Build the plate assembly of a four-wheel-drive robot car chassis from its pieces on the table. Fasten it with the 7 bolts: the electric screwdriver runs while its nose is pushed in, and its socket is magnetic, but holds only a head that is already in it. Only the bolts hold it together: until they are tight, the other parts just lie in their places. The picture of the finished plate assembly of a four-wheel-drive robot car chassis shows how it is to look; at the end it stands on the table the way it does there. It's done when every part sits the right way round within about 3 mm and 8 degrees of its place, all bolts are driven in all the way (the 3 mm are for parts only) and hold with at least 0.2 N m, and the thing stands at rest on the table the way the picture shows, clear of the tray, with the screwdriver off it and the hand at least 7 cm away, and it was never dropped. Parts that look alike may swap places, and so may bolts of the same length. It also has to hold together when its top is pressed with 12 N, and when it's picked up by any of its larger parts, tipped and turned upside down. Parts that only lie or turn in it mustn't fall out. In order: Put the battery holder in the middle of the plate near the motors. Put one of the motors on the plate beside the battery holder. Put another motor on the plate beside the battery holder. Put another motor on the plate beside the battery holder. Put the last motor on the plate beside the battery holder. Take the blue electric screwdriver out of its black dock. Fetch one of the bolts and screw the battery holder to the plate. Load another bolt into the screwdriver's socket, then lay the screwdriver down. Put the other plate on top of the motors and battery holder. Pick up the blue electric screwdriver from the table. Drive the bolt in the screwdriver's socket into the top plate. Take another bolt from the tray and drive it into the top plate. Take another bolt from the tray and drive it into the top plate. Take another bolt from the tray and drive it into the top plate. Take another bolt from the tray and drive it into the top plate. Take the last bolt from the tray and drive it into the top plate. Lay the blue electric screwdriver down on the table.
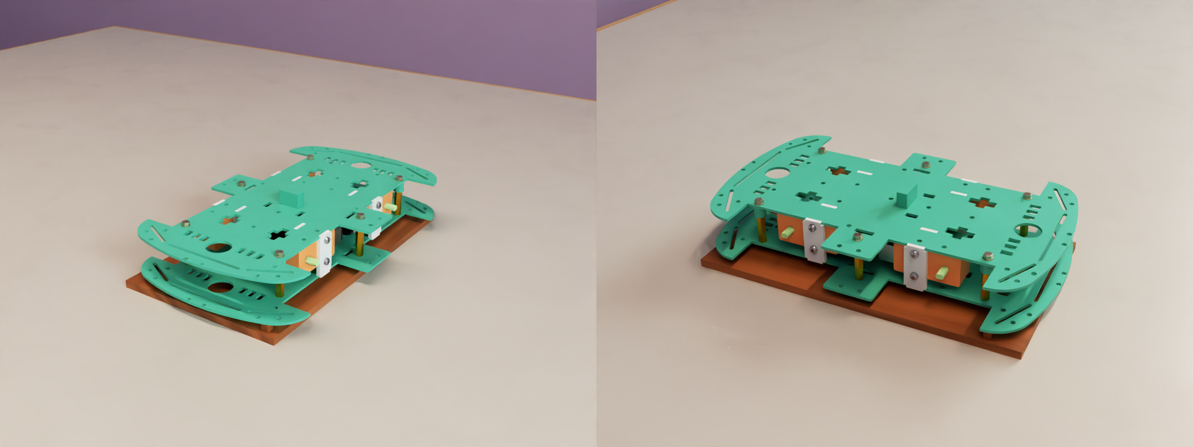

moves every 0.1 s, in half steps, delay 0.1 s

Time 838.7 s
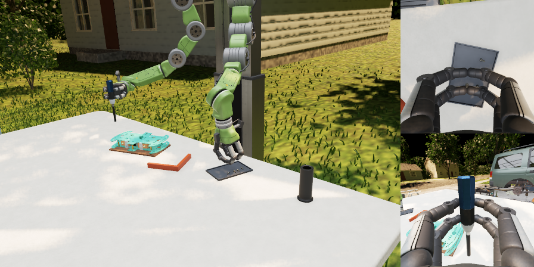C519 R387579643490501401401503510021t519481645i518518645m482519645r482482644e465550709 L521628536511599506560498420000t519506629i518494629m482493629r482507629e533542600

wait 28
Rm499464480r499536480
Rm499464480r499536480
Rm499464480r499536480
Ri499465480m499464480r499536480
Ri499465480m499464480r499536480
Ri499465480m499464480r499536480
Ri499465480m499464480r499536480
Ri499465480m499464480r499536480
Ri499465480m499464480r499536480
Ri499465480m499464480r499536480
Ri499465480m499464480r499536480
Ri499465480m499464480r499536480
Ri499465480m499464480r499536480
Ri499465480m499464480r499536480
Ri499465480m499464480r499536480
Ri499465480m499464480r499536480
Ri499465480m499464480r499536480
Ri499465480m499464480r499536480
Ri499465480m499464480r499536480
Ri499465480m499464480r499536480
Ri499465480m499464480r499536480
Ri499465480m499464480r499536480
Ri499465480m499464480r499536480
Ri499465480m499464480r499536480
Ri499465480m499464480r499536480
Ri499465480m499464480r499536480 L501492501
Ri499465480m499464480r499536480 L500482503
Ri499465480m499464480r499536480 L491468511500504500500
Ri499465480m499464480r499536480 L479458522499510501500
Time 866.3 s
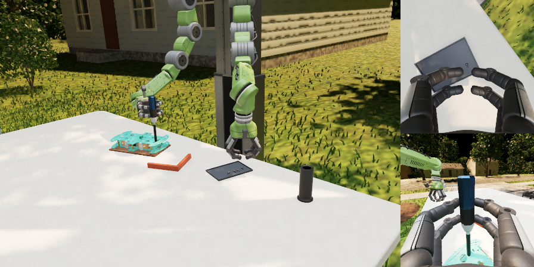C519 R444588591540502408408500460021t519481645i518518645m482519645r482482644e465552697 L532622532502599513600498499012t519514631i518486630m482486630r482515630e540537594

R503488503i499465481m499464480r499536480
R500480503i499465481m499464480r499536480
R501478501i499465481m499464480r499536480
R504478496i499465481m499464480r499536480
R507486493i499465481m499464480r499536480
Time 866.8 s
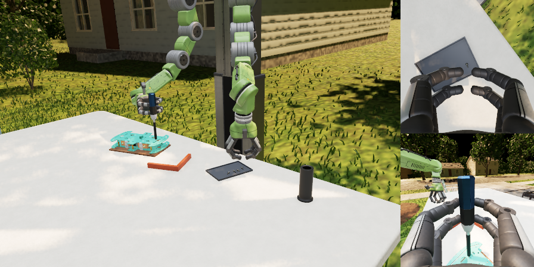C519 R444584590540502408408501460021t519481645i518518645m482519645r482482644e466551699 L532622532502599513600498499012t519514631i518486630m482486630r482515630e540537594

Ri499465481m499464480r499536480
R500496500i499465481m499464480r499536480
Ri499465481m499464480r499536480
Ri499465481m499464480r499536480
Ri499465481m499464480r499536480
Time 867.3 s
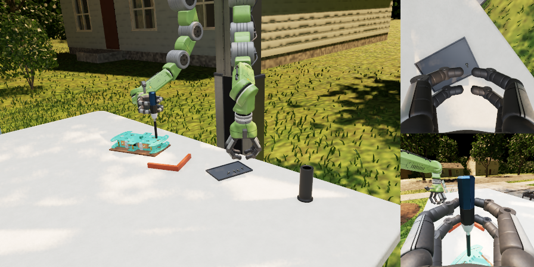C519 R445584589540502408408501460021t519481645i518518645m482519645r482482644e467551699 L532622532502599513600498499012t519514631i518486630m482486630r482515630e540537594

Ri499465481m499464480r499536480
Ri499465481m499464480r499536480
Ri499465481m499464480r499536480
Ri499465481m499464480r499536480
Ri499465481m499464480r499536480
Ri499465481m499464480r499536480
Ri499465481m499464480r499536480
Ri499465481m499464480r499536480
Ri499465481m499464480r499536480
Ri499465481m499464480r499536480
Ri499465481m499464480r499536480
Ri499465481m499464480r499536480
Ri499465481m499464480r499536480
Ri499465481m499464480r499536480
Ri499465481m499464480r499536480
Ri499465480m499464480r499536480
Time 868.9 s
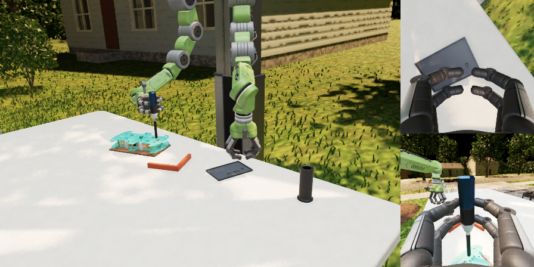C519 R445584589540502408408501460021t519481645i518518645m482519645r482482644e467551699 L532622532502599513600498499012t519514631i518486630m482486630r482515630e540537594

Ri499465480m499464480r499536480
Ri499465481m499464480r499536480
Ri499465481m499464480r499536480
Ri499465481m499464480r499536480
Ri499465481m499464480r499536480
Ri499465481m499464480r499536480
Ri499465480m499464480r499536480
Ri499465480m499464480r499536480
Ri499465481m499464480r499536480
Ri499465481m499464480r499536480
Ri499465481m499464480r499536480
Ri499465481m499464480r499536480
Ri499465480m499464480r499536480
Ri499465480m499464480r499536480
Ri499465481m499464480r499536480
Ri499465481m499464480r499536480
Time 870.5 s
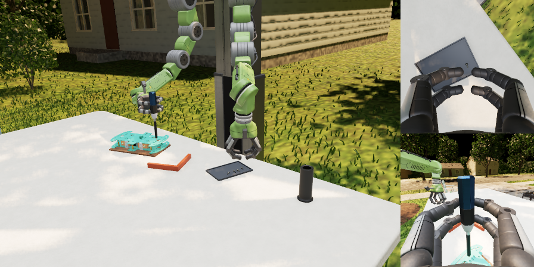C519 R445584589540502408408501460021t519481645i518518645m482519645r482482644e467551699 L532622532502599513600498499012t519514631i518486630m482486630r482515630e540537594

Ri499465481m499464480r499536480
Ri499465481m499464480r499536480
Ri499465480m499464480r499536480
Ri499465480m499464480r499536480
Ri499465481m499464480r499536480
Ri499465481m499464480r499536480
Ri499465481m499464480r499536480
Ri499465481m499464480r499536480
Ri499465480m499464480r499536480
Ri499465480m499464480r499536480
Ri499465481m499464480r499536480
Ri499465481m499464480r499536480
Ri499465481m499464480r499536480
Ri499465481m499464480r499536480
Ri499465480m499464480r499536480
Ri499465480m499464480r499536480
Ri499465481m499464480r499536480
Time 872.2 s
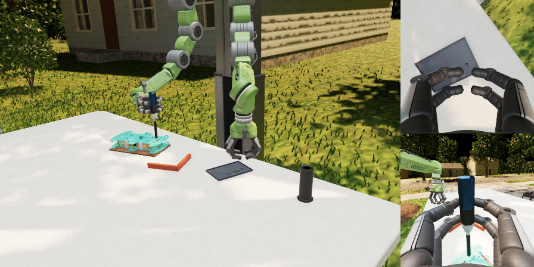C519 R445584589540502408408501460021t519481645i518518645m482519645r482482644e467551699 L532622532502599513600498499012t519514631i518486630m482486630r482515630e540537594

Ri499465481m499464480r499536480
Ri499465481m499464480r499536480
Ri498465481m499464480r499536480
R497494500i498465481m498464480r499536480
R489486494i498465480m498464480r498536480
R479482489i498465480m498464480r498536480
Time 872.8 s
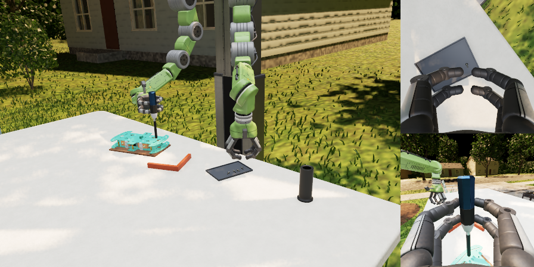C519 R444583589540502408408501460021t519481645i518518645m482519645r482482644e466551699 L532622532502599513600498499012t519514631i518486630m482486630r482515630e540537594

R475482485i498465481m498464480r498536480
R475490485i498465481m498464480r498536480
R482502489i498465481m498464480r498536480
R490512495i498465481m498464480r498536480
R497516500i498465481m498464480r498536480
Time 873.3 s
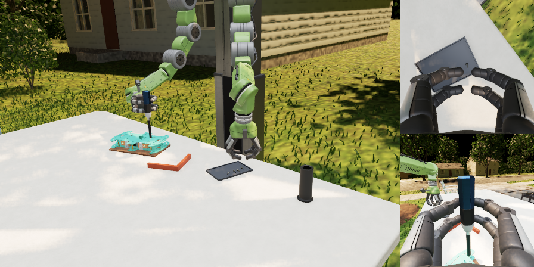C519 R439582585540502408408501460021t519481645i518518645m482519645r482482644e462550694 L532622532502599513600498499012t519514631i518486630m482486630r482515630e540537594

R500512503i498465480m498464480r498536480
Ri498465480m498464480r498536480
Ri498465481m498464480r498536480
R501498501i498465481m498464480r498536480
Ri498465481m498464480r498536480
Ri498465481m498464480r498536480
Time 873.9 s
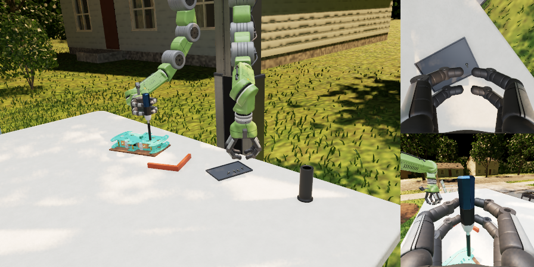C519 R439584585540502408408501460021t519481645i518518645m482519645r482482644e461550693 L532622532502599513600498499012t519514631i518486630m482486630r482515630e540537595

Ri498465480m498464480r498536480
Ri498465480m498464480r498536480
Ri498465481m498464480r498536480
Ri498465481m498464480r498536480
Ri498465481m498464480r498536480
Ri498465481m498464480r498536480
Ri498465480m498464480r498536480
Ri498465480m498464480r498536480
Ri498465481m498464480r498536480
Ri498465481m498464480r498536480
Ri498465481m498464480r498536480
Ri498465481m498464480r498536480
Ri498465480m498464480r498536480
Ri498465480m498464480r498536480
Ri498465481m498464480r498536480
Ri498465481m498464480r498536480
Ri498465481m498464480r498536480
Ri498465481m498464480r498536480
Ri498465480m498464480r498536480
Ri498465480m498464480r498536480
Ri498465481m498464480r498536480
Ri498465481m498464480r498536480
Ri498465481m498464480r498536480
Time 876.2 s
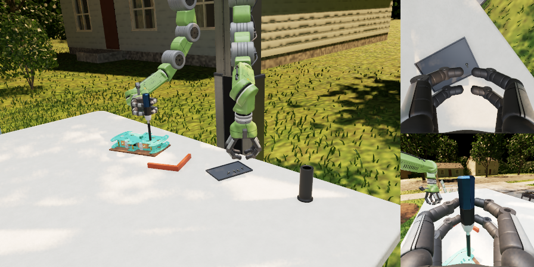C519 R439584584540502408408501460021t519481645i518518645m482519645r482482644e461550693 L532622532502599513600498499012t519514631i518486630m482486630r482515630e540537595

Ri498465481m498464480r498536480
Ri498465480m498464480r498536480
Rt501524488i498465480m498464480r498536480
Ri498465481m498464480r498536480
Ri498465481m498465480r498536480
Ri498465480m498465480r498536480
Ri498465480m498465480r498536480
Ri498465480m498465480r498536480
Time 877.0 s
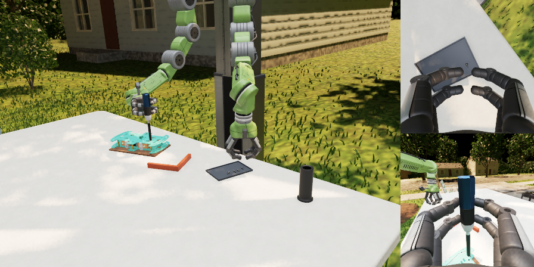C519 R439584584540502408408501460021t519481645i518518645m482518645r482482644e461550693 L532622532502599513600498499012t519514631i518486630m482486630r482515630e540537595

Ri498465480m498465480r498536480
Ri498465480m498465480r498536480
Ri498465480m498465480r498536480
Ri498465480m498465480r498536480
Ri498465480m498465480r498536480
Ri498465480m498465480r498536480
Ri498465480m498465480r498536480
Ri498465480m498465480r498536480
Ri498465480m498465480r499536480
Ri499465480m499465480r499536480
Ri499465480m499465480r499536480
Ri499465480m499465480r499536480
Ri499465480m499465480r499536480
R500500506t499524489i499465480m499465480r499536480
R498502510i499465480m499465480r499536480
R497504511499500499500i499465480m499465480r499536479
R498504507i499465480m499464480r499536479
Ri499465480m499464480r499536480
R501500501i499465480m499464480r499536480
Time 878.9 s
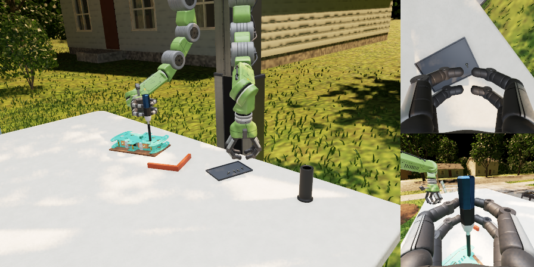C519 R438585586540501408408501460021t518481645i518518645m482519645r482482644e461551693 L532622532502599513600498499012t519514631i518486630m482486630r482515630e540537595

R500502503i499465480m499465480r499536479
R500502503i499465480m499465480r499536479
R500502503i499465480m499464480r499536480
Ri499465480m499465480r499536480
R500502503i499465480m499465480r499536479
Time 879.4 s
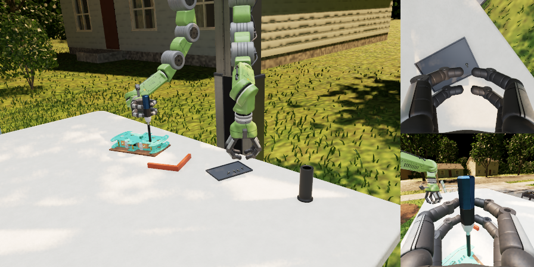C519 R438586586540501408408501460021t518481645i518518645m482519645r482482644e460551693 L532622532502599513600498499012t519514631i518486630m482486630r482515630e540537595

Ri499465480m499465480r499536479
Ri499465480m499464480r499536480
Ri499465480m499464480r499536480
Ri499465480m499465480r499536479
Ri499465480m499465480r499536479
Ri499465480m499465480r499536479
Rt501524488i499465480m499465480r499536480
R503500503i499465480m499465480r499536480
R503508503i499465480m499465480r499536479
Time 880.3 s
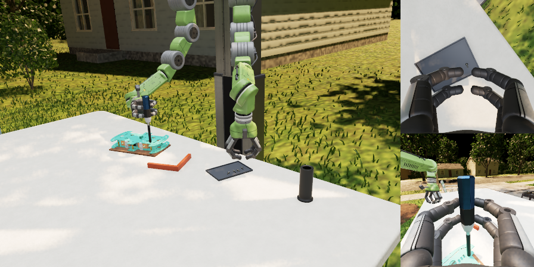C519 R438587586540501408408501460021t519481645i518518645m482518645r482482644e460551692 L532622532502599513600498499012t519514631i518486630m482486630r482515630e540537595

R500512503i499465480m499465480r499536479
R500512503i499465480m499465480r499536479
R501510504i499465480m499465480r499536479
Ri499465480m499465480r499536479
Ri499465480m499465480r499536479
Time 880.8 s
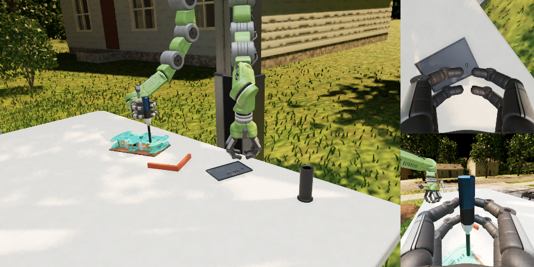C519 R438588585540501408408501460021t520481645i518518645m482518644r482482644e459551691 L533622532502599513600498499012t519514631i518486630m482486630r482515630e540537594

R503510503i499465480m499465480r499536479
Ri499465480m499465480r499536479
Ri499465480m499465480r499536479
R503508506i499465480m499465480r499536479
Ri499465480m499465480r499536479
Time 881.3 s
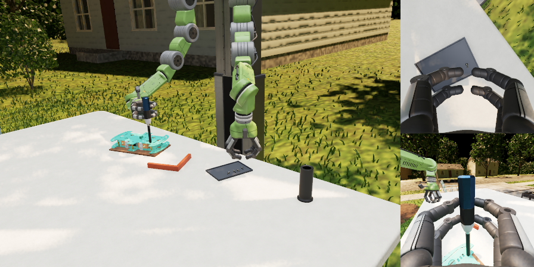C519 R438588585540501408408501460021t520482645i518518645m482518644r482482644e459551691 L532622532502599513600498499012t519514631i518486630m482486630r482515630e540537594

R504510504i499465480m499465480r499536479
Ri499465480m499465480r499536479
Ri499465480m499465480r499536479
Rt499524488i499465480m499465480r499536479
Ri499465480m499465480r499536479
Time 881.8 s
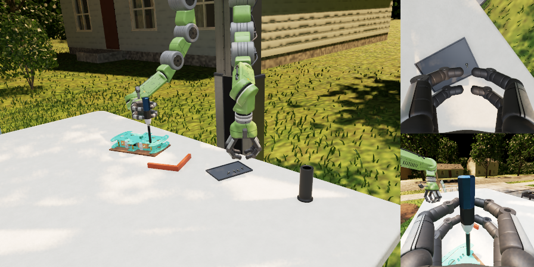C519 R438588585540501408408501460021t520481645i518518645m482518644r482482644e459551691 L532622532502599513600498499012t519514631i518486630m482486630r482515630e540537594

R501510504i499465480m499465480r499536479
Ri499465480m499465480r499536479
Ri499465480m499465480r499536479
Ri499465480m499465481r499536480
Ri499465480m499465481r499536480
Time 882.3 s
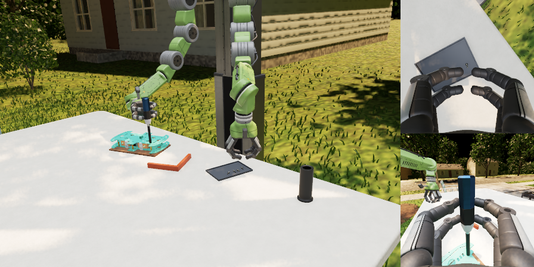C519 R438589585540501408408501460021t519482645i518518645m482518644r482481644e459551691 L533622532502599513600498499012t519514631i518486630m482486630r482515630e540537594

R504510504i499465480m499465481r499536480
Ri499465480m499465480r499536479
Ri499465480m499465481r499536480
Ri499465480m499465481r499536480
Ri499465480m499465481r499536480
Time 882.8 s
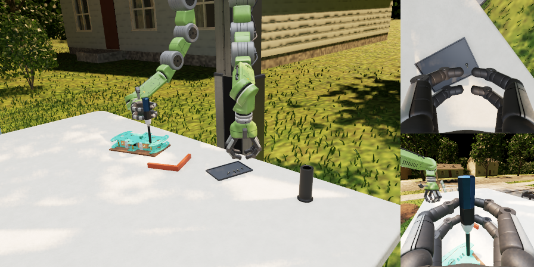C519 R438589585540501408408501460021t519481645i518518645m482518644r482482644e459551691 L533622532502599513600498499012t519514631i518486630m482486630r482515630e540537594

R503510506i499465480m499465481r499536480
Ri499465480m499465481r499536480
Ri499465480m499465481r499536480
Ri499465480m499465481r499536480
Ri499465480m499465481r499536480
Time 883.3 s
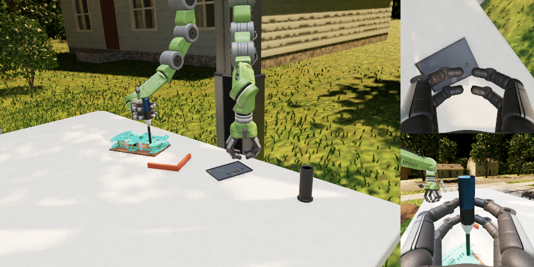C519 R438589585540501408408501460021t519482645i518519645m482519645r482482644e459551691 L533622532502599513600498499012t519514631i518486630m482486630r482515630e540537594

R501510504t500522490i499461477m499462478r499534482
Rt500521491i499460476m499461477r499533483
Rt500522490i499462478m499463478r499535481
Ri499464479m499464480r499536480e513534515
Rt500524489i499464480r499537480 Le500506500
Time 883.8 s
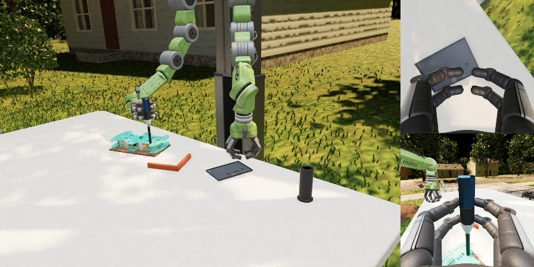C519 R438589585540501408408501460021t519481645i518518645m482518644r482481645e458551691 L532622532502599513600498499012t519514631i518486630m482486630r482515630e540537594

Ri499464480r499537480e508520509
Ri499464479m499465480r499536479
Rm499465480r499536479
Rm499465480
Ri499464480
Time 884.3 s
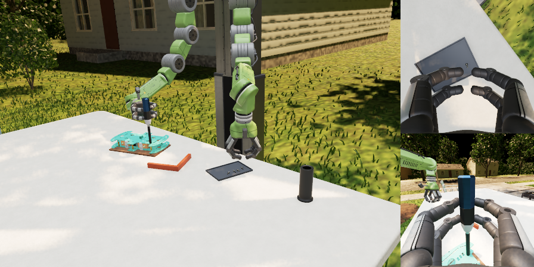C519 R438589585540501408408501460021t519481645i518519645m482518645r482481645e460555693 L532622532502599513600498499012t519514631i518486630m482486630r482515630e540538595

Ri499464480
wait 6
Rt499524489
hold
hold
hold
hold
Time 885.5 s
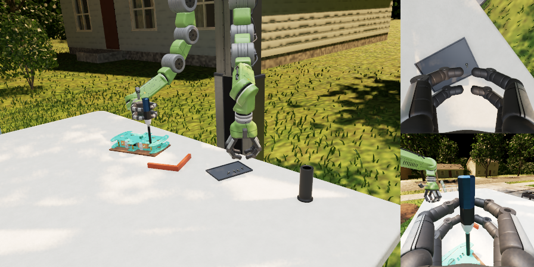C519 R438589585540501408408501460021t519481645i518518645m482518645r482481645e460555693 L533622532502599513600498499012t519514631i518486630m482486630r482515630e540538595

hold
hold
hold
hold
hold
hold
Rm500465481
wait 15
R504508504
R504506504
R505502509497500503500t500524488
R506500516491500502500
R509504524483500505500
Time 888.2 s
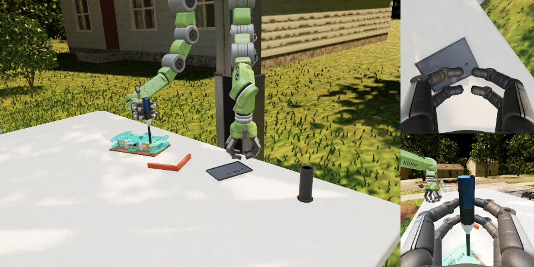C519 R438589586540501408408501460021t519481645i518518645m482518645r482482645e461555693 L532622532502599513600498499012t519514631i518486630m482486630r482515630e540538595

R511508533477500507500
R514512539471500510500
R515514540468498510500
R514516539470498508500
R511516536470500508500
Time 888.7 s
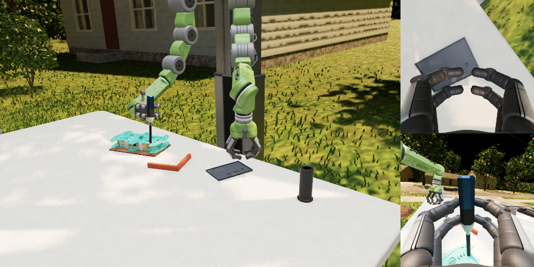C519 R441589594540484410409486462021t519481645i518518645m482519645r482482644e460557694 L533622532502599513600498499012t519514631i518486630m482486630r482515630e540538595

R508512530476500506500
R507504523483500505500
R504488513
R501472504501500499500
R493460507510502496500
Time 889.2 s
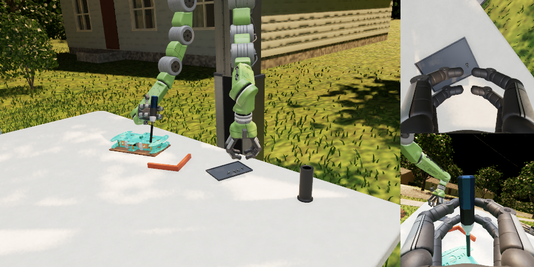C519 R443590600541470414410474465021t519481645i518518645m482518645r482482644e457558691 L532622532502599513600498499012t519514631i518486630m482486630r482515630e540538595

R481458515514506495500
R459464535515512492500
R441476554513516491500
R429488565512520492500
R423492567512522492500
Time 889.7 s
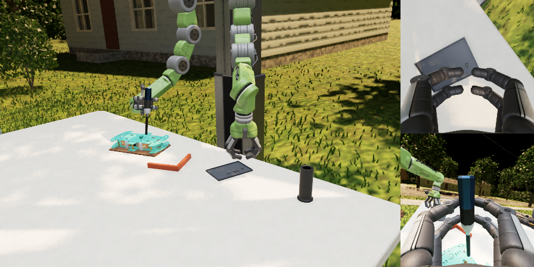C519 R435582605534479408406483469021t519481645i518518645m482518645r482482644e466559702 L533622532502599513600498499012t519514631i518486630m482486630r482515630e540538595

R422494568510522491500
R420492570510522491500
R420490570512522492500
R422488571512522492500
R421490574512522492500
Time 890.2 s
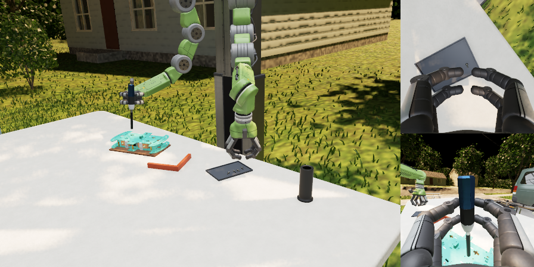C519 R414580622515488402401492486021t519481645i518518645m482518645r482482644e470558707 L532622532502599513600498499012t519514631i518486630m482486630r482515630e540538595

R421494574512522492500
R425494569512522492500
R429492565510520493500
R442494550509516495500
R459496535507512496500
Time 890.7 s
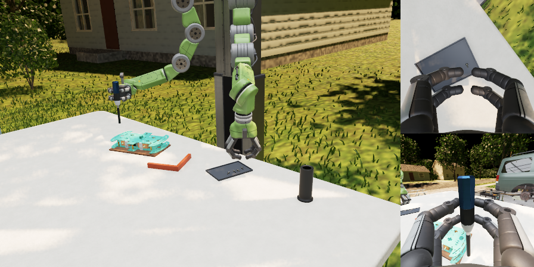C519 R394579639496498400400500504021t519481645i518518645m482518645r482482644e469557709 L532622532502599513600498499012t519514631i518486630m482486630r482515630e540538595

R476496519
hold
R500498503500502500500
R501500501
hold
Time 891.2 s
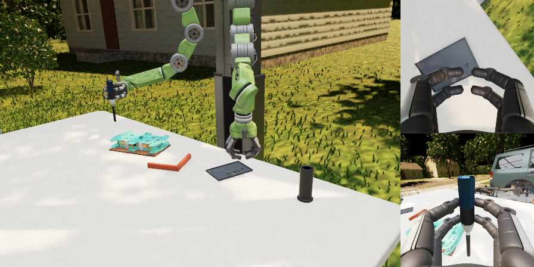C519 R387579643490502400400501510021t519481645i518518645m482518645r482482644e467556709 L532622532502599513600498499012t519514631i518486630m482486630r482515630e540538595

hold
hold
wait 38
L501504507
L501514513
L499528520
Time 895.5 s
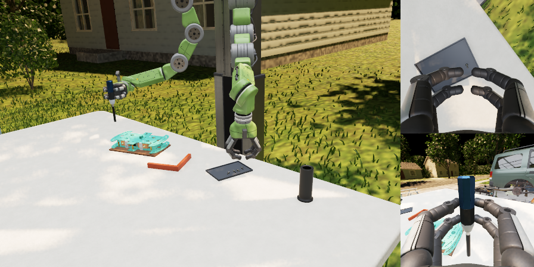C519 R387579643490502401401501510021t519481645i518518645m482518645r482482644e467556709 L532623532502599513600498499012t519514631i518486630m482486630r482515630e540538595

L500538527
L500542530
L500540527
L499534520
L501528513
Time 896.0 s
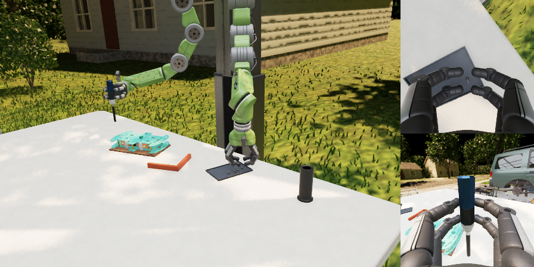C519 R387579643490502401401501510021t519481645i518518645m482518645r482482644e467556709 L532633538502599513600498499012t519514631i518486630m482486630r482515630e540542599

L501520504
L503516503
L504510502
L503510503501500499500
Lr500501502
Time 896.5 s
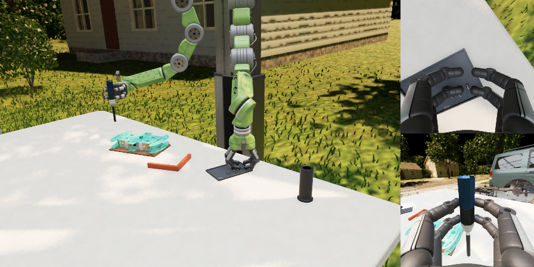C519 R387579644490502401401501510021t519481645i518518645m482518645r482482644e467556709 L532636539502599512600498499012t519514631i518486630m482486629r482514629e540544599

Lt500498500i500502500m500500502r500500502
Lt500498499i500502499m500500501r500500501
Lt500496498i500505498m500504499r500497499
Lt500495497i500507496m500507497r500494497
Lt500497499i500505498m500504499r500496499
L501508504t500497499i500504498m500504499r500495499
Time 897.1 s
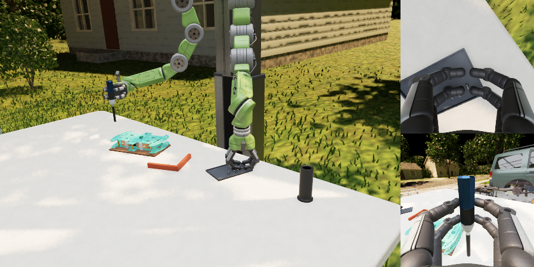C519 R387579644490502401401501510021t519481645i518518645m482518645r482482644e467556709 L532637539503599512600497499003t519510629i518491628m482490628r482512628e539544598

Lt500499500i500501500m500501500r500496500
Lt500498500i500502500m500503500r500495500
Lt500497499i500503499r500494499
Lt500497499i500504499m500503499
Lt500498500i500502500m500501500r500496500
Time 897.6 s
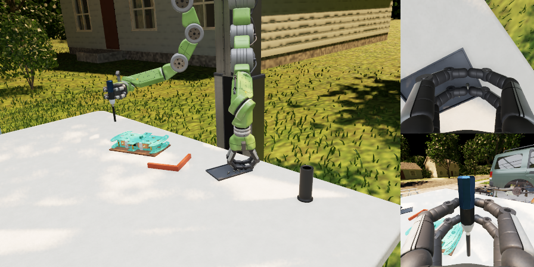C519 R387579644490502401401501510021t519481645i518518645m482518645r482482644e467556709 L533637539504599512600496499000t519507628i518494627m482494627r482510628e539544598

Lt500498499i500503499m500502499r500495499
Lt500497499i500504499r500494499
Li500505498m500503499r500493498
Lt500496498
Lt500496498r500493498
